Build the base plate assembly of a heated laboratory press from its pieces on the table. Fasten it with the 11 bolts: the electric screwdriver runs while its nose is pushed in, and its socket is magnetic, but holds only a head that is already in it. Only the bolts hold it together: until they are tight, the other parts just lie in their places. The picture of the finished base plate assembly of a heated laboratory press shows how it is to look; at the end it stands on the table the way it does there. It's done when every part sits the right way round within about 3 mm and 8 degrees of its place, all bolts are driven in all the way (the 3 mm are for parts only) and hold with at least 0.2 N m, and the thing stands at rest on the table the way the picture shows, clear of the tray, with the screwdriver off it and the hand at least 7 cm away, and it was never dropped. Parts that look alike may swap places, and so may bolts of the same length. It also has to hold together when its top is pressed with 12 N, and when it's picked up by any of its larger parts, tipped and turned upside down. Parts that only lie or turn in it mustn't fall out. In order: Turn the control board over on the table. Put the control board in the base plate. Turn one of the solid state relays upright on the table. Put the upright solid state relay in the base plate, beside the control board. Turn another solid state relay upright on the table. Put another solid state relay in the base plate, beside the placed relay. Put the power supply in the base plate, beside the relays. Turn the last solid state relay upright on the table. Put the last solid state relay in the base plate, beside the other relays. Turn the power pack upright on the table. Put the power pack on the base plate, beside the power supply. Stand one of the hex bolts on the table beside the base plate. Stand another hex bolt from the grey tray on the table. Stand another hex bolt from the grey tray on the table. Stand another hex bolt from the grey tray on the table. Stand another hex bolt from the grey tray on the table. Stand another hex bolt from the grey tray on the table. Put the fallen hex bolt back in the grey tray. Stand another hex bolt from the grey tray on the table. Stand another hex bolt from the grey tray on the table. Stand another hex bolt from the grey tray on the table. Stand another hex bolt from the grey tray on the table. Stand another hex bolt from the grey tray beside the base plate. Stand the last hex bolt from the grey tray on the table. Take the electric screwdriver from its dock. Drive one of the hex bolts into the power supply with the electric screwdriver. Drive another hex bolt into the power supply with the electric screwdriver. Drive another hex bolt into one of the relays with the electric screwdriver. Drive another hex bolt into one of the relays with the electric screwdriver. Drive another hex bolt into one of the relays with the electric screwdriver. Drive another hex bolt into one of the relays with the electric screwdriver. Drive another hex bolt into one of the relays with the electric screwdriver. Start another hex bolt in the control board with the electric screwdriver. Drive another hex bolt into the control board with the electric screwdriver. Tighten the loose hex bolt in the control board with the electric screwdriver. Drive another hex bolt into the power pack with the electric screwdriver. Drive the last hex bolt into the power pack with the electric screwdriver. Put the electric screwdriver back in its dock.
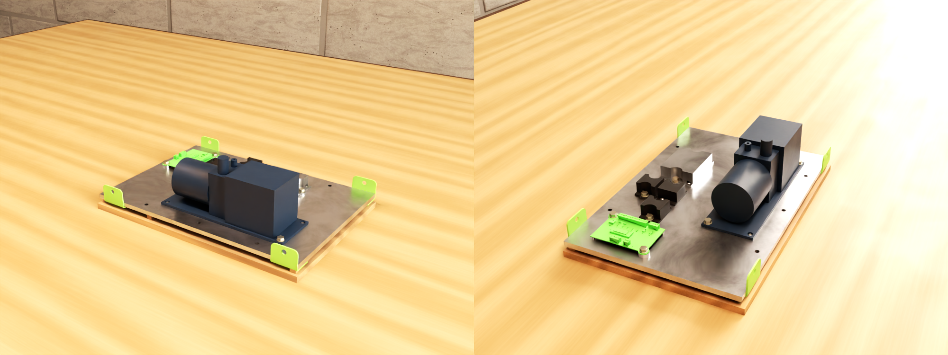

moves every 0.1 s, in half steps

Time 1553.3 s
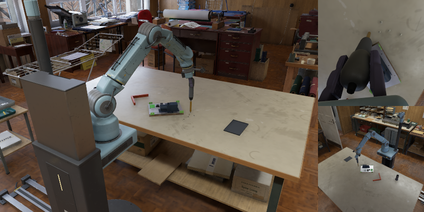C527 R548650613524597493476499403034e487560563

R483454506
R470442511
R451440518
R436446523
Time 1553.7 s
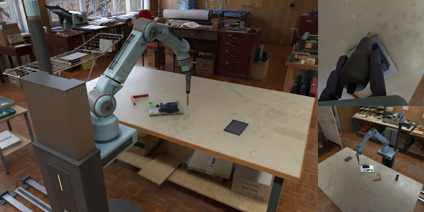C527 R541638615524597493476499403034e481554562

R427462526
R420472526
R418482527
R417490530
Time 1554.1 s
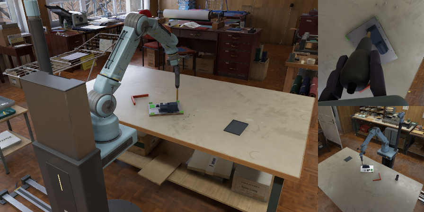C527 R524632621525597493476499403034e471548562

R417500530
R416506528
R418514527
R420524526
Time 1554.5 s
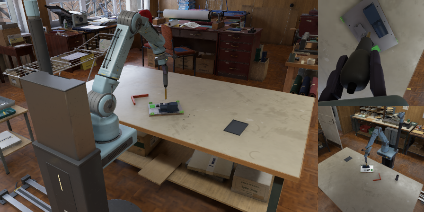C527 R506634627525597493476499403034e463546565

R428536524
R443546518
R462546512
R477536508
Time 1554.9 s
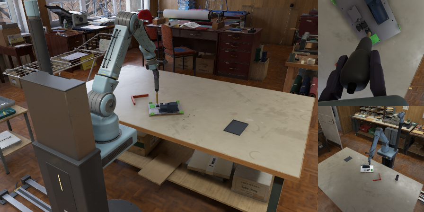C527 R493643631525597493476499403034e460548571

R491520503
hold
R500500500
hold
R500498500
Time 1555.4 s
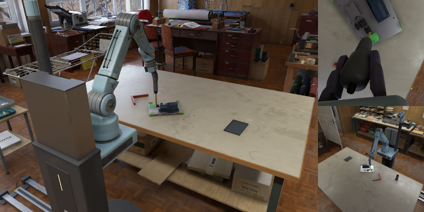C527 R492646632524597493476499403034e460549572

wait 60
R501500502
hold
hold
hold
hold
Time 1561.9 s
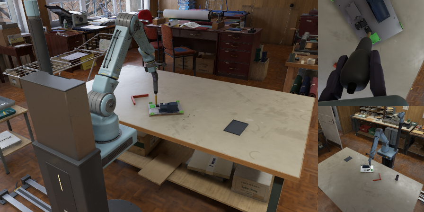C527 R492647632524597493476499403034e460549572

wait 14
R500502500
R500508500e500512500
R500512500
R500506500
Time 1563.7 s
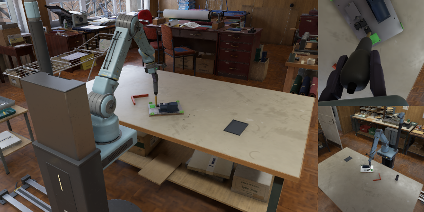C527 R492648632524597493476499403034e460551573

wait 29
R500502500
R500504500
R500506500
R500506500
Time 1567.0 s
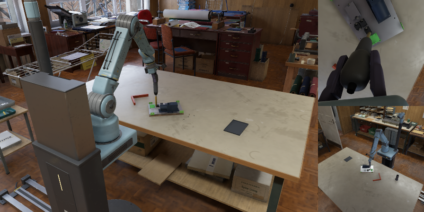C527 R492649632524597493476499403034e460551573

R500506500
R500506500
R500508500
hold
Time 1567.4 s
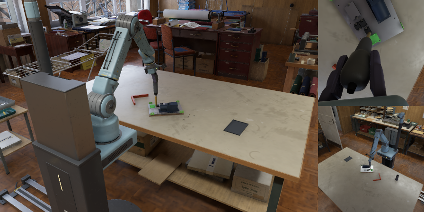C527 R492649632525597493476499403034e460551573

hold
hold
R500508500
hold
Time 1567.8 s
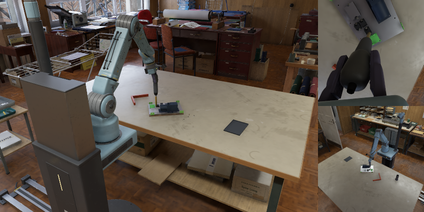C527 R492649632525597493476500403034e460551573

hold
hold
R500508500
hold
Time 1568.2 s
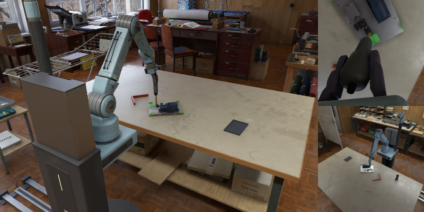C527 R492650632525597493476500403034e460551573

hold
hold
R500508500
hold
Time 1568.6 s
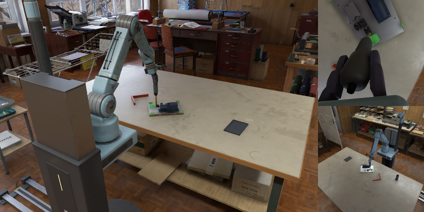C527 R492650632525597493476500403034e460551573

hold
R500508500
hold
hold
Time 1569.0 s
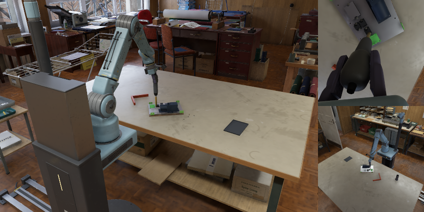C527 R492650632525597493476500403034e460551573

hold
R500508500
hold
hold
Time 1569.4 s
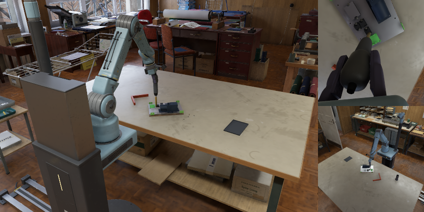C527 R492650632525597493476500403034e460552573

hold
hold
R500508500
hold
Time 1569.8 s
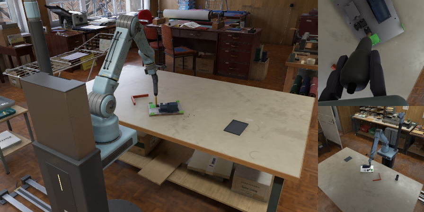C527 R492650632525597494477500403034e460552573

hold
hold
hold
R500508500
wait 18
R500506500
R498500501
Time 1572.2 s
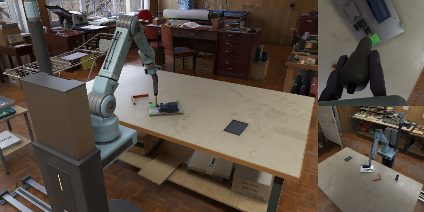C527 R492650632525597493476500403034e460552573

R498496501
hold
R498504501
R500510500
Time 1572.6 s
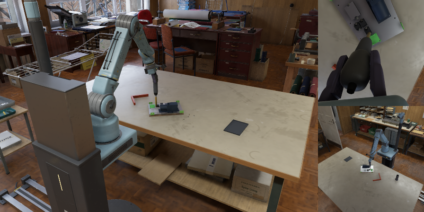C527 R492649632525597493476500403034e460551573

R500514500
R500512500
hold
hold
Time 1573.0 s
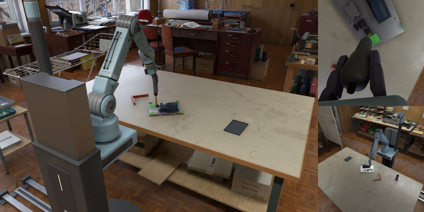C527 R492650632525597493476500403034e460552573

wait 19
R500506500
R500504500
R500502500
R500498500
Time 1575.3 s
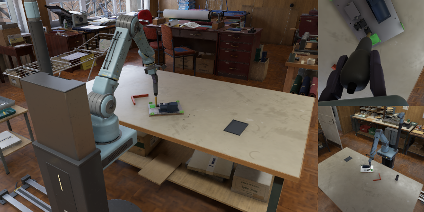C527 R492650632525597493476500403034e460551573

R500494500
R500490500
R500480500
R500466500
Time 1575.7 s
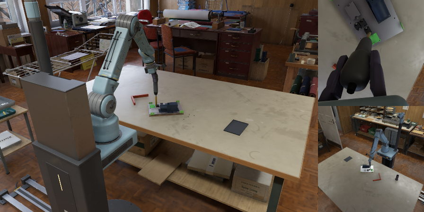C527 R492648632524597493476499403034e460551572

R502458499
R502456499
R500464500
R498476501
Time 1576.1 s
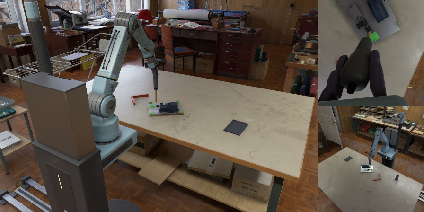C527 R492639632524597493476499403034e458548569

R498486501
hold
hold
hold
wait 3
